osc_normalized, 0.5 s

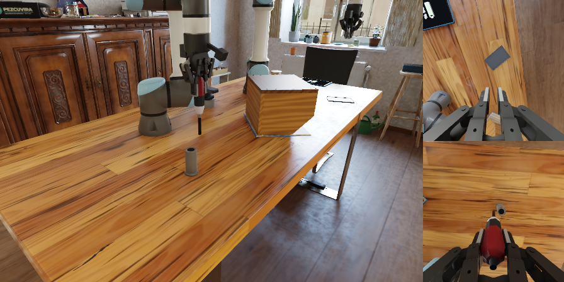R 447 -543 288, 1 1 -100, 6 -100 -1, 31. L 526 617 381, 0 0 -100, 97 -24 0, 13. Camera 989 -1130 489, -58 69 -43, 77 64 1

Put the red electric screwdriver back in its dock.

[-0.049, -0.174, -0.148, 0.000, 0.000, 0.000, 0.53, 0.000, 0.000, 0.000, 0.000, 0.000, 0.000, 0.69]
